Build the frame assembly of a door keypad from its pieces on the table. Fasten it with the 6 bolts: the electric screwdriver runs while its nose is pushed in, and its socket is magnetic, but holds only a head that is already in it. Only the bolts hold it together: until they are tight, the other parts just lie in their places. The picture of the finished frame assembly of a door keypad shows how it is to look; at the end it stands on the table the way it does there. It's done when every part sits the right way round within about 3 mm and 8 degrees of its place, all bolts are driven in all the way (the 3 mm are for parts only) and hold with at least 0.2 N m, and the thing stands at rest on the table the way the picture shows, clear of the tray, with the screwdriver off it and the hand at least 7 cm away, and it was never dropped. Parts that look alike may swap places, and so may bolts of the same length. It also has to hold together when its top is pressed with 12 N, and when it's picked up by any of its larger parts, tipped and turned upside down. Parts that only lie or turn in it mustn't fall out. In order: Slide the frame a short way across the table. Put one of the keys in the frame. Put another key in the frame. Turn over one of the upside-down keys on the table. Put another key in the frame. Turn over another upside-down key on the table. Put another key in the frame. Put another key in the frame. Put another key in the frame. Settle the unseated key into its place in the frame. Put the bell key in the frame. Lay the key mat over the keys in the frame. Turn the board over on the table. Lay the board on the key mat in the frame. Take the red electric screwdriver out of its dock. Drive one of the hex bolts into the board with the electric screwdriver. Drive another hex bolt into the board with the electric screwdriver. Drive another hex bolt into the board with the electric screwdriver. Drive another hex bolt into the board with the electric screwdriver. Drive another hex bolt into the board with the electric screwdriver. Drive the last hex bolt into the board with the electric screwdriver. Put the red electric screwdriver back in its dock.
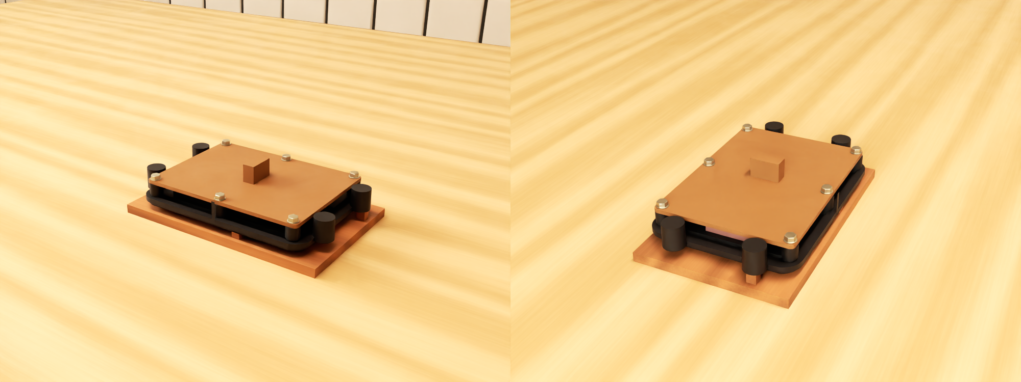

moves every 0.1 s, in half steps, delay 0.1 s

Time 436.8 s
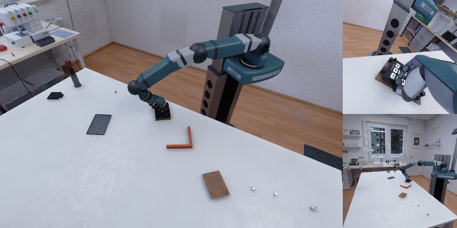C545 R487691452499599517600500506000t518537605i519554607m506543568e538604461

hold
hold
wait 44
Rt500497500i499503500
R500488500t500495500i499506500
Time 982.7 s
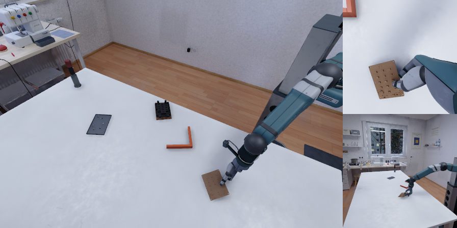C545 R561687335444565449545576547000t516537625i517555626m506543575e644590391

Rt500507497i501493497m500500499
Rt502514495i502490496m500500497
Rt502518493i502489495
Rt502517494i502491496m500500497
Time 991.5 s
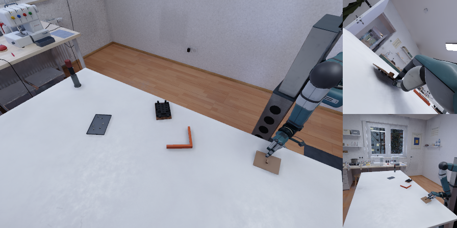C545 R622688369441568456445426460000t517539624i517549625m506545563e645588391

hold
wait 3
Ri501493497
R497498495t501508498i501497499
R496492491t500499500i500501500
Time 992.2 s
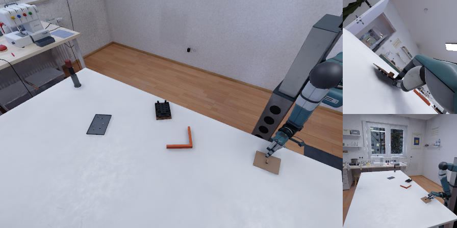C545 R622688369441568456445426460000t517539624i517549625m506545563e645589391

R496490489t500498500i500502501
Rt500497499i499505501
R500500498502500500500t500491499i498515501m500499503
R500500500t499486500i497521500m500499507
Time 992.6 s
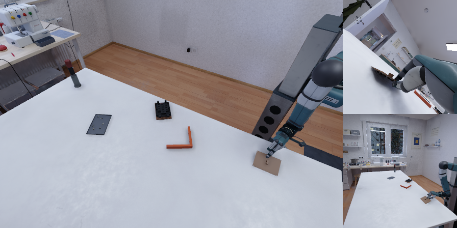C545 R621686368441568456445427460000t516535624i517550625m506545563e645586390

R500500500500500500500i498519500m500498507
Rt499494500i499507499m500500506
R500500500i500498500m500500505
Rm500500502
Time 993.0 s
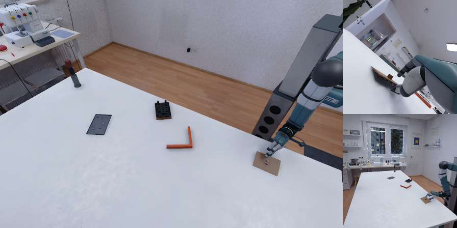C545 R621686368441568456445427460017t516525624i515570626m507543570e645586390

Rm500500502
R498500500503500494500t499498501
R496500497509500487500m500500502
R494500497516500481500
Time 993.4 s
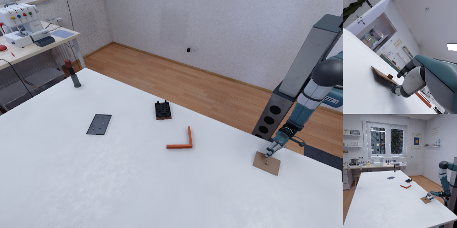C545 R621686368442569457444428459015t515524624i515566626m507543573e645585391

R493502497519500475500t499497501
R493502495522500472500
R493502495522500470500t499495501
R494502497522500470500
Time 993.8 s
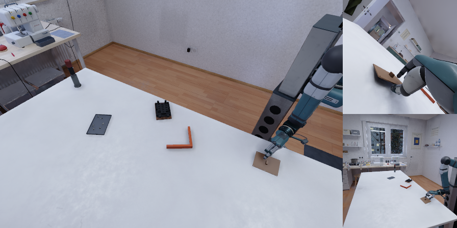C545 R620687367456583467433445451013t515526624i515565626m507543574e649572393

R496504497522500470500t500493501
R496504497522500470500
R496504499522500470500t500492501
R496506499522500470500
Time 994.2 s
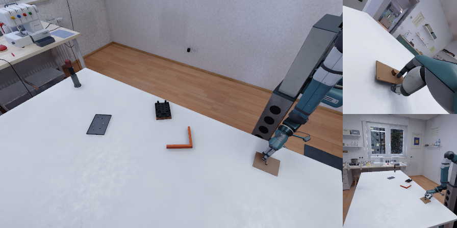C545 R620688367476595482423470444014t515526624i515565626m507543574e654558397

R496506499522500470500t500493500
R498506500522500472500
R502508502519498473500t500499500
R505510505516500479500t500508500
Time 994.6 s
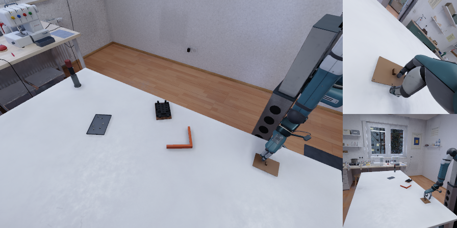C545 R619689367497600497419496441021t515519625i515566626m507543575e658551400

R509514508513500484500t500510500
R514516511509500487500
R517514516i501495499
R517506516505500495500
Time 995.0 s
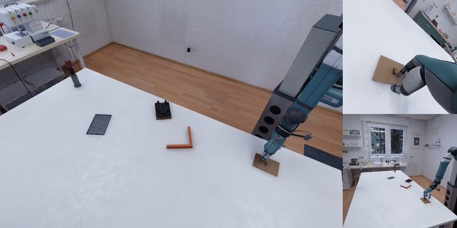C545 R620688367508600505420509441014t515527625i514570626m507543575e659549401

R512488510i501493499
R507472503
R504464503i500500501
R500472502i500502501
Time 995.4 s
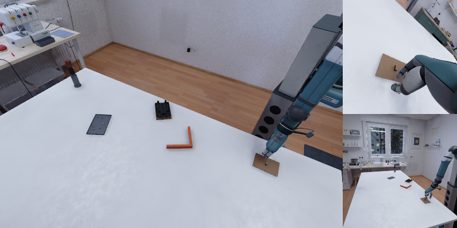C545 R623685369510599507420512441010t515528625i515563625m507543575e662546403

Ri500502500
R500498500
hold
hold
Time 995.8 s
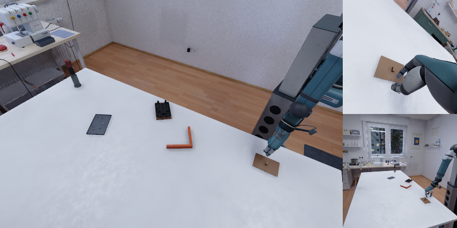C545 R623681370510599507420512441011t515528625i516565625m507543575e664543404

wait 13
R500500500498504498500t500495500i499506500
R500500502498512491500
R500498502496520487500
R500498502497522485500
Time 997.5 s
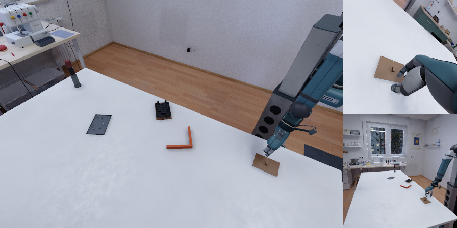C545 R623681370513599506418514445016t515525625i515569625m507543575e663543404

R499498504497526485500
R499500504497528483500
R499500504497530483500
R499500504497532483500
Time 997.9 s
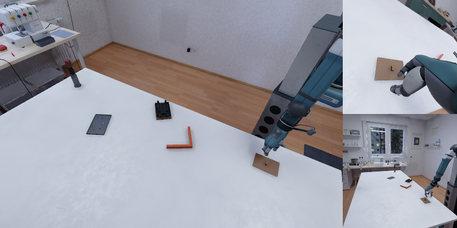C545 R624681370525597500411523461018t515523625i515571625m507543575e663543405

R499498504497532483500
R499498504499530484500
R499498504499530484500
R501500504499532484500
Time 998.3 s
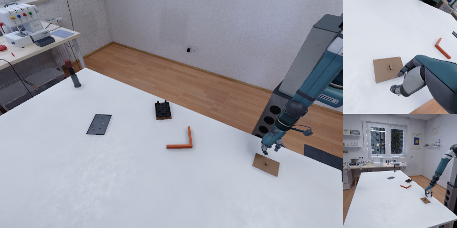C545 R624681370536593490408534482018t515523625i515571625m507543575e662543406

R501500504501532484500
R499498504501532484500
R499498504501532486500
R501500504503532486500
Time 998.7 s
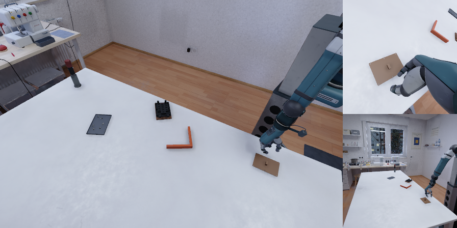C545 R625680371544588481411545505018t515523625i515571625m507543575e662543406

R501500504503532486500
R501498504503532486500
R503498505505532487500
R503500505505532487500
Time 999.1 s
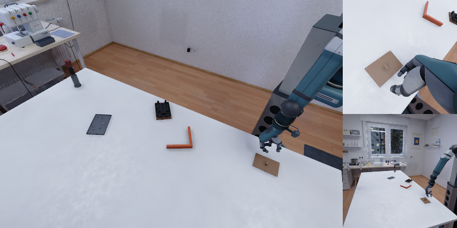C545 R625680371547584471420554527018t515523625i515571625m507543575e661544406

R504500503504534489500
R504498503506534489500
R506498503507532487500
R504498503509532487500
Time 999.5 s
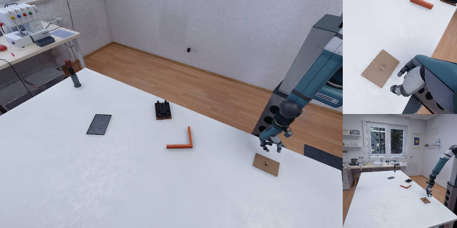C545 R626680372545581462435559548018t515523625i515571625m507543575e661544406

R504498503508532489500
R504498503508532489500
R504498503510532490500
R504498501510532490500
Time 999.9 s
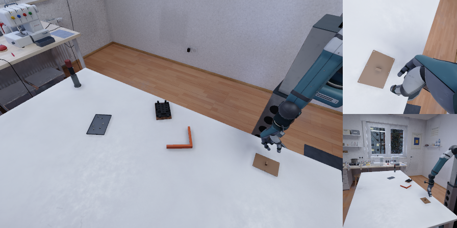C545 R627679372542579456454560565018t515523625i515571625m507543575e660545405

R506498501512532490500
R506498501512532492500
R504498501514532492500
R504496501514532492500
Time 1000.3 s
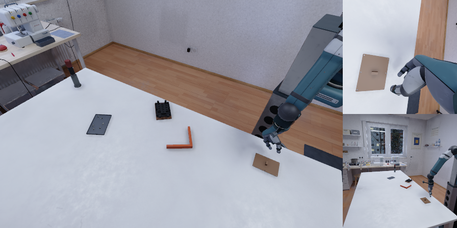C545 R627679372536581453477556579018t515523625i515571625m507543575e660546404

R504496501516530493500
R506498501516530493500
R506498499517530495500
R506498499517530495500
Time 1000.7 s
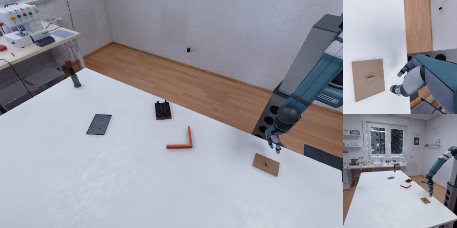C545 R628678373529584455500547588018t515523625i515571625m507543575e659548402

R506496499517530495500
R506496501519530496500
R504496499519530497500
R504498499521528498500
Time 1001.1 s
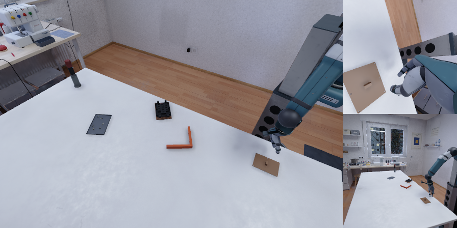C545 R629678373522589461522535591018t515523625i515571625m507543575e659550400

R504498499521528498500
R502496498523528498500
R505496497523528498500
R505498497522526500500
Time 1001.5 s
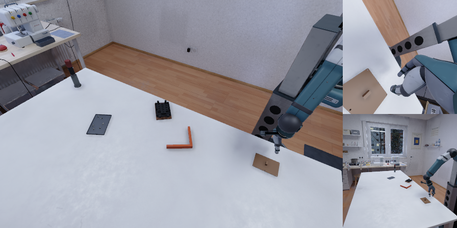C545 R630677373516595471543520588018t515523625i515571625m507543575e658553397

R505498497522524500500
R504498499520520502500
R502498500516518501500
R502498500516516501500
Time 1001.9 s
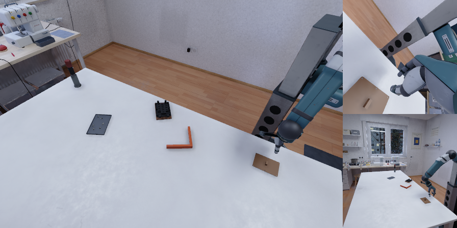C545 R631677373511598485558506581018t515523625i515571625m507543575e657557394

R502498498512510500500
R502500498504504501500
hold
R500500502500500500500
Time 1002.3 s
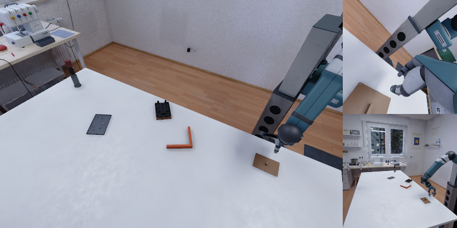C545 R631676373510599492565500576018t515523625i515571625m507543575e657559392

hold
hold
hold
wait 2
R503500496 B500500508
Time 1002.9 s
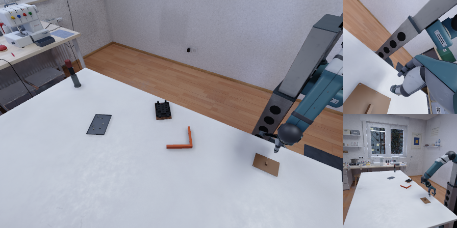C545 R631676373510599492565500576018t515523625i515571625m507543575e657559392

R512500490500496500500 B500500523
R527500479500490500500 B500500540
R535500471500488500500 B500500554
R538500473500488500500 B500500563
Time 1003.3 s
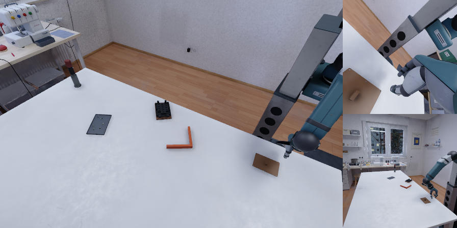C545 R642677364511599494554500584018t515523625i515571625m507543575e662559388

R531498480500490500500 B500500567
R519498490500494500500 B500500565
R504500500 B500500558
R490500506500502500500 B500500547
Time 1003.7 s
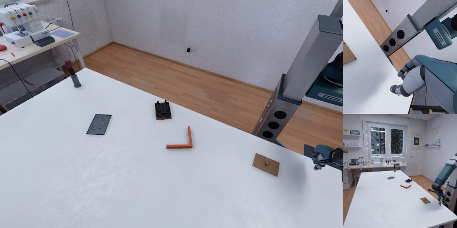C545 R667676352512599497531499595018t515523625i515571625m507543575e681559379

R475500509500506500500 B500500532
R461500512500510500500 B500500516
R453500516500514500500 B493500499
R451500519500514500500 B478500486
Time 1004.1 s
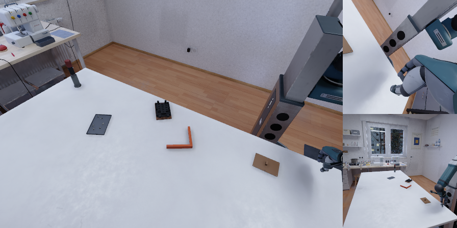C545 R668676351512599497528499596018t515523625i515571625m507543575e685559378

R452500520500512500500 B464501476
R459500518498510499500 B456501471
R476500510500506500500 B456501473
B465501478
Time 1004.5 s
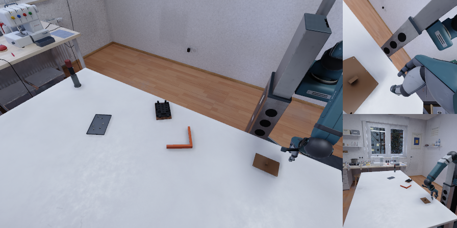C545 R638676365512599495543500590018t515523625i515571625m507543575e662560388

R509500496 B480500487
R523498489499496502500
R529498485499492502500
R521500488
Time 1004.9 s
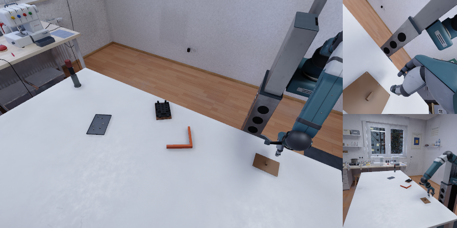C545 R631676369511599495544500590018t515523625i515571625m507543575e650560394

hold
R503500499
hold
hold
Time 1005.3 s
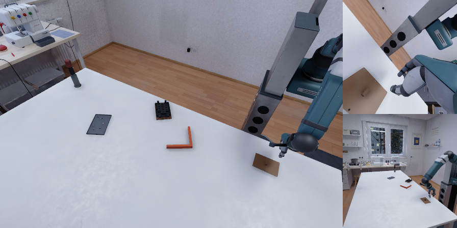C545 R633676367511599495543500590018t515523625i515571625m507543575e652559393

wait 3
R500500500500500500500
hold
hold
E496500
E478500
E447500
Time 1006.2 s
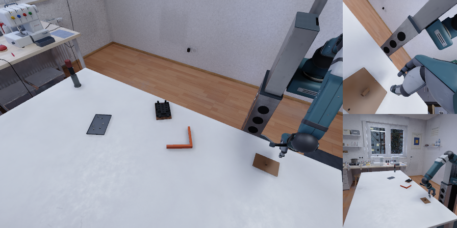C545 R633676367511599495543500590018t515523625i515571625m507543575e653559393

E414500
E388500
E376500
E381500
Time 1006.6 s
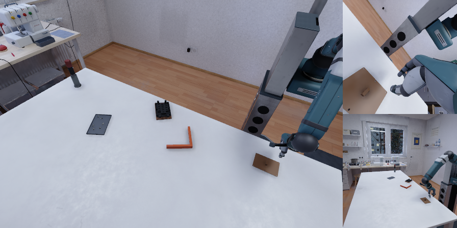C545 R633676367511599495543500590018t515523625i515571625m507543575e653559393

E403500
E437500
hold
hold
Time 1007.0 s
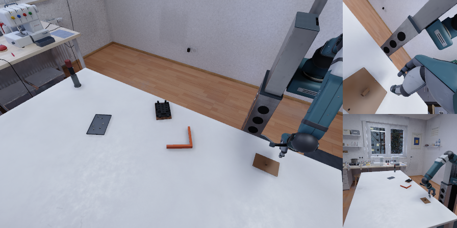C545 R633676367511599495543500590018t515523625i515571625m507543575e653559393

hold
hold
hold
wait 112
R490506495500502500500
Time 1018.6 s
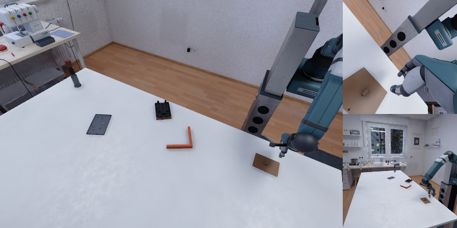C545 R633676367511599495543500590018t515523625i515571625m507543575e653559393

R471516485501506502500
R454526474501508502500
R445532471500508500500
R448530474501508502500
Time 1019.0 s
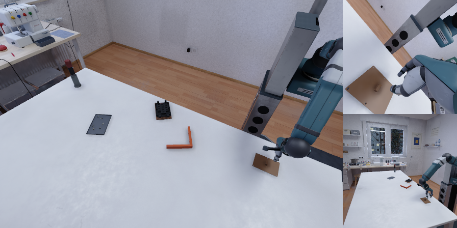C545 R625681364510599495547500588018t515523625i515571625m507543575e649565391

R461522480501506502500
R476514487501504502500
hold
hold
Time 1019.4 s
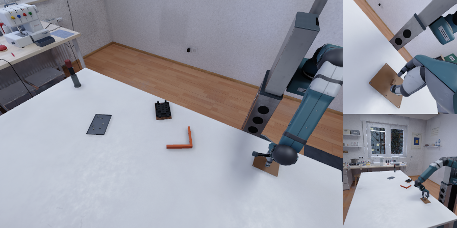C545 R618685360509599496551499586018t515523625i515571625m507543575e644576390

R502500499
hold
hold
hold
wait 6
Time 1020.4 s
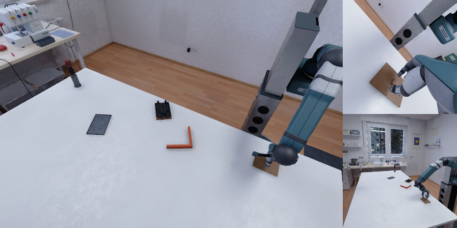C545 R618685360509599495551499586018t515523625i515571625m507543575e644576390

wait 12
R500502500
R500510500
R500514500
R500514500
R500510500
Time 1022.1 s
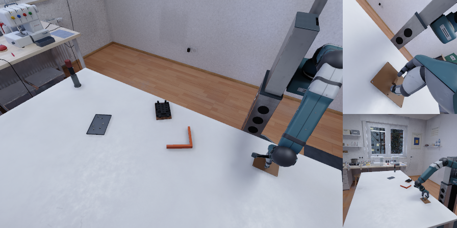C545 R618687360509599495551499586018t515523625i515571625m507543575e644577389

hold
hold
R501500502
hold
R500500500
